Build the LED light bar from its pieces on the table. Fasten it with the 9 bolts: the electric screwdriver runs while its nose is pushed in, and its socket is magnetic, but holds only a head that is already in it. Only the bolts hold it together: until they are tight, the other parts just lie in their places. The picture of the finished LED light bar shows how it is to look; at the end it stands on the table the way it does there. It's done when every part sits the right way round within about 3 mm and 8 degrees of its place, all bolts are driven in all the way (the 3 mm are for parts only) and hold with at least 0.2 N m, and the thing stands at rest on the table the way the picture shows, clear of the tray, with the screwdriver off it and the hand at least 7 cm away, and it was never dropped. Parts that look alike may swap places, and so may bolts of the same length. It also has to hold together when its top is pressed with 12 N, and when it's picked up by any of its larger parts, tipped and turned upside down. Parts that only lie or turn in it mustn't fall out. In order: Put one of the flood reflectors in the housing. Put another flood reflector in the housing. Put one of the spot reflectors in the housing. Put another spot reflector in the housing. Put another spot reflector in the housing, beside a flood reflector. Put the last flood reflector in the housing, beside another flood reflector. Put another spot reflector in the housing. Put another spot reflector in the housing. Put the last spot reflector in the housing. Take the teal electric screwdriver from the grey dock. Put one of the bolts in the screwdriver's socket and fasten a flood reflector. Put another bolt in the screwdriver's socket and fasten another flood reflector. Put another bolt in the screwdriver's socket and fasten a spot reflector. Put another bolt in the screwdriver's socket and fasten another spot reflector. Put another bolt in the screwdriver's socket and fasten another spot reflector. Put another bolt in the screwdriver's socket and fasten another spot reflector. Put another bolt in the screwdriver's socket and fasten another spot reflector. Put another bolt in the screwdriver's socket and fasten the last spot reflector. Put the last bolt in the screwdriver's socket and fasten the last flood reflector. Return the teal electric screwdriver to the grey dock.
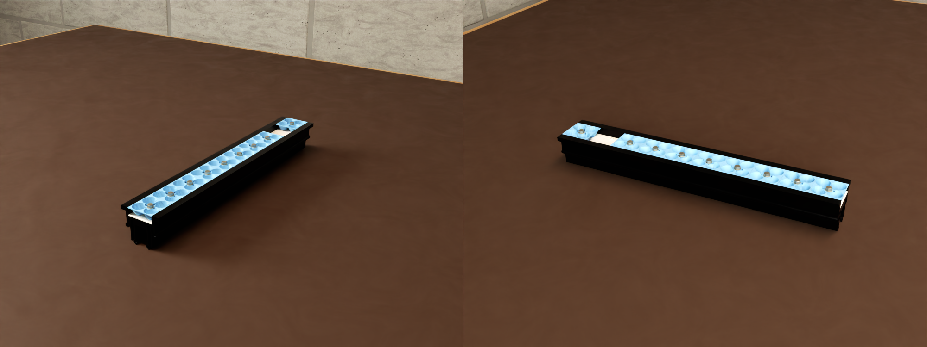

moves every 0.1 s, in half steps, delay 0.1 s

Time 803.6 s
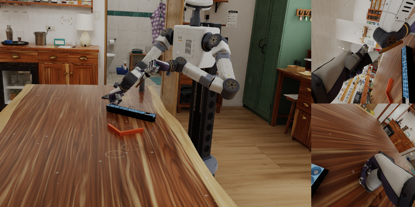C516 R445645728498600502420497561000t518540604i519554605m507544568r490541560l479540555e482596793 L494586689451554431582556486000t567405578i521468580m506474565r489475557l473473551e611600693

R500504500t500501501m500500497r500501498
Rt500501500m500501498l500501498
R500504500t500502499i500498500r499501499
Rt500503498i500497499m500501499r499501498
Rm500500499l500501499
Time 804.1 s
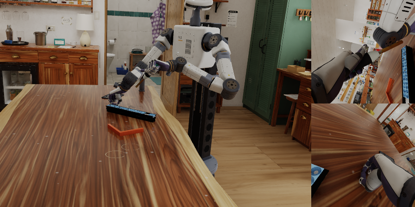C516 R445644728498600502420497561000t518540605i519554606m507545564r490542558l479541552e482596793 L494586689451554431582556486000t567405578i521468580m506474565r489475557l473473551e611600693

R500502500t501504499i501496499
Rm500500499r500501499
Rt500501500i500498499
Ri500498499m500500501r500500501l500499501
R500504500m500499503r500500502l500499502
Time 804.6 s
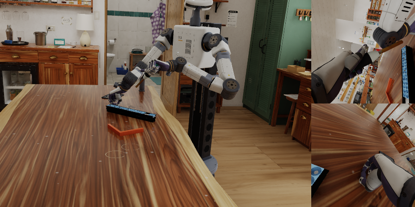C516 R445644728498600502420497561000t518541605i519554606m507545563r490543556l478542551e482596793 L494586689451554431582556486000t567405578i521468580m506474565r489475557l473473551e611600693

Rr500499502
Rr500500502l501499502e566536485
Rm500500501
Rr500500501
Rt500502500
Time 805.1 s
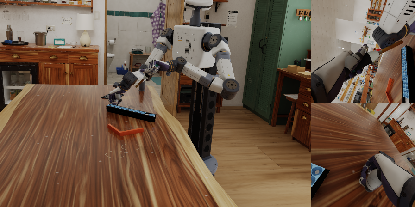C516 R445644727498600502420497560000t518540605i519554606m507544566r490542559l479540554e490601791 L494586689451554431582556486000t567405578i521468580m506474565r489475557l473473551e611600693

Rr500500499
Rt500503499i500497499l500501499
Rm500500499
Rr500500499
Rm500500498r500501499l500500499
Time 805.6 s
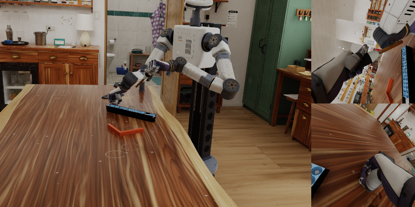C516 R445644727498600502420497560000t518540605i519554606m507544566r490542559l479541553e490601791 L494586689451554431582556486000t567405578i521468580m506474565r489475557l473473551e611600693

Rt501504499i501496499r500501498
Rt501505498m500501498l500500499
Ri501496498
Rr500500499l500501499
Ri500495498
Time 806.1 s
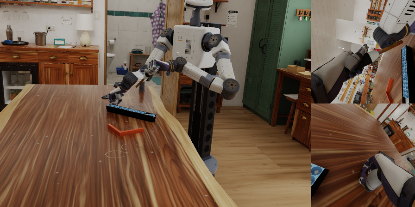C516 R445644727498600502420497560000t518540605i520553607m507545563r490543557l478541552e490601791 L494586689451554431582556486000t567405578i521468580m506474565r489475557l473473551e611600693

hold
hold
R500500503
R500492503e488494504
R498476501e476488505
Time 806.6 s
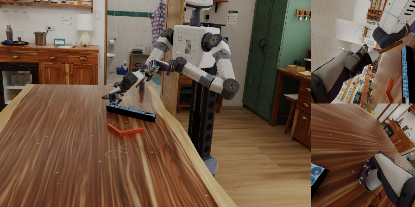C516 R445644728498600502420497560000t518540605i519553607m507545563r490543556l478542551e490601791 L494586689451554431582556486000t567405578i521468580m506474565r489475557l473473551e611600693

R496456501499500498500t500505498i501495497e466482507
R494440502498496494500e476486505
R488434504496490488500e511502495
R476456515491480474500
R465482527487468458500m500500499e463502538
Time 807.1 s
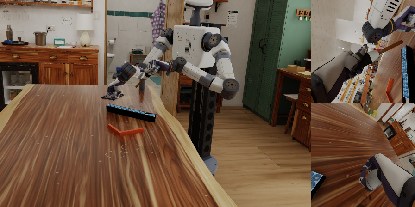C516 R442631728508600499416507554000t518541606i519553607m507545563r490543556l478542551e486599792 L494586689451554431582556486000t567405578i521468580m506474565r489475557l473473551e611600693

R456496534486462449500
R456500534483458446500e440484547 L495500506
R456500534479456446500e431472552 L485506528
R452498532477458450500e423458555 L473514551
R441500535469458453500e432456549 L459520573
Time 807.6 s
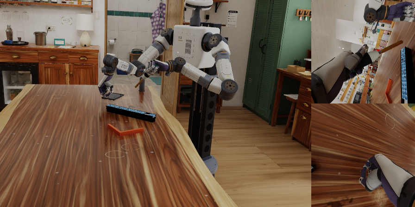C516 R434630736549587495415549521000t518541606i519553607m507545562r490543556l478542551e473596802 L492587693451554431582556486000t567405578i521468580m506474565r489475557l473473551e610601694

R437506535463460458500 L452522581
R443506538456462465500 L448524586
R460504541449464473500 L447526587
R496504542442466480500 L448524589e429532565
R532506541437470488500 L449520588
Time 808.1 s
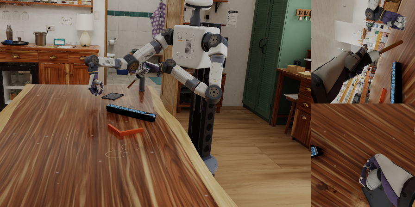C516 R423629746578562488438570464000t518541606i519553607m507545562r490543556l478542551e462590816 L477594716452554431582556486000t567405578i521468580m506474565r489475557l473473551e589614712

R556506541434476498500 L455518579
R569504542433480506500 L462518564
R570504543434486515500 L472518547e468506535
R566506541436490521500 L480516531
R497498502497500500500 L504494495
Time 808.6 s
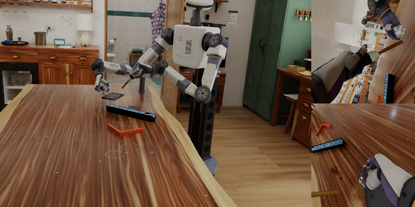C516 R432629751579557476444549433000t518541605i519553607m507545562r490543556l478542551e471604830 L469599730452554431582556486000t567405578i521468580m506474565r489475557l473473551e580617722

hold
R504498502500500500500
hold
hold
R503506505
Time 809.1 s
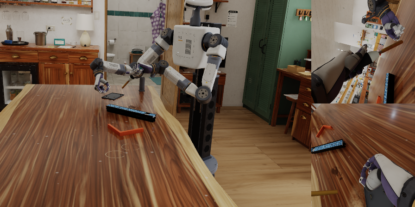C516 R431628752578557475444548433000t518541605i519553607m507545562r490543556l478542551e471604830 L470598728451554431582556486000t567405578i521468580m506474565r489475557l473473551e580617721

hold
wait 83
R502500503 L500494503
R502488503e503482500 L500480503e502482503
R502470503e503464500 L500464503e502464503
R501458502e500452500 L501454504e502454503
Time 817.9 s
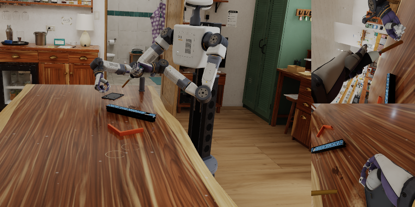C516 R431625752579556475444549433000t518541605i519553607m507545562r490543556l478542551e471601831 L470593728451553431582556485000t567405578i521468580m506474565r489475557l473473551e580614721

R503464500e500462500 L503464500e501462502
R502478499 L502478499
hold
hold
hold
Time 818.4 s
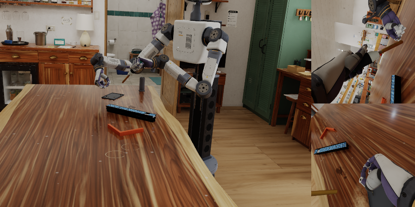C516 R431620752579556475444549433000t518541605i519553607m507545562r490543556l478542551e471596831 L470589728451554431582556486000t567405578i521468580m506474565r489475557l473473551e580609721

hold
hold
hold
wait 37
R500500497
R503496490497496502500e494490502
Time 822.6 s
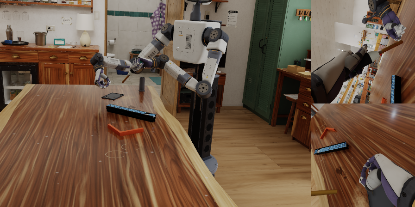C516 R431620752579557475444549433000t518541605i519553607m507545562r490543556l478542551e471596830 L470588728451554431582556486000t567405578i521468580m506474565r489475557l473473551e580609721

R507492478491492504500e486484505
R508486467485488506500e480480510
R514486458480486507500e475478513
R516484454474486509500e472476520
R520490456469488508500e474474529
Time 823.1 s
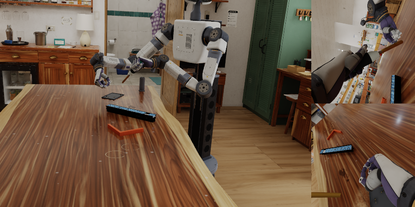C516 R433617745578557476448540424000t518541605i519553607m507545562r490543556l478542551e467592832 L470589728451554431582556486000t567405578i521468580m506474565r489475557l473473551e580608721

R518494460467492509500e476474535
R512502469467500509500e479478539
R507508478467506509500e485482540
R500514490470510506500t501505497e491486539
R495516496476510505500e493490532
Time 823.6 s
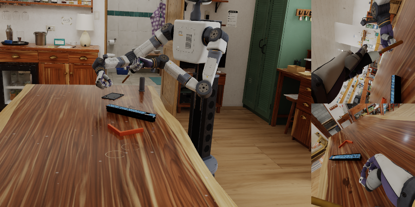C516 R437617735575555462449510415000t518541606i519553607m507545562r490543556l478542551e460585842 L470588728451554431582556486000t567405578i521468580m506474565r489475557l473473551e580608721

R494518502483510504500e497496524
R494512502490508503500i501496498
R497506502
hold
hold
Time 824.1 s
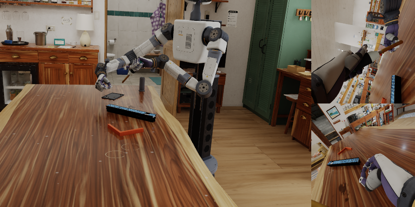C516 R435620735571552452444500417000t518541606i519553607m507545562r490543556l478542551e461585845 L470588728451554431582556486000t567405578i521468580m506474565r489475557l473473551e580608721

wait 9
L499500498
R500502500 L495504489
R500504500 L488510477
R500506497e497496500 L478518455
R502510496 L469524439
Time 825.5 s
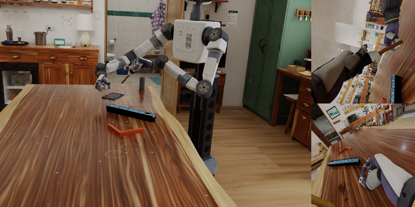C516 R435620735571552452444500417000t518541606i520553607m507545562r490543556l478542551e461585845 L469590726451554431582556486000t567405578i521468580m506474565r489475557l473473551e581608720

R502512499 L463528428
R501516502 L462528429502500499500
R500520503 L465526441e490484475
R501524502 L473524458
R501524502 L479520478
